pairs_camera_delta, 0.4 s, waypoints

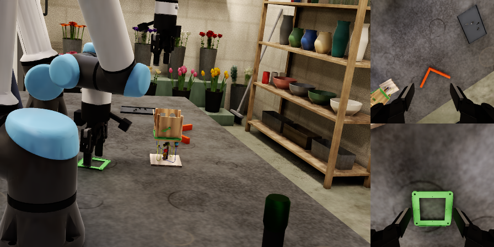R -245 87 1180, -10 96 26, -16 24 -96, 80. L -79 -216 1488, -10 96 27, 40 -21 89, 68. Camera 439, 10 -96 -26

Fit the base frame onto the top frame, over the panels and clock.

R: position x=+0 y=+6 z=+1 rotation rx=+0.1 ry=-0.3 rz=-0.1 grip=+1 | L: position x=+0 y=+0 z=+0 rotation rx=+0.0 ry=+0.0 rz=+0.0
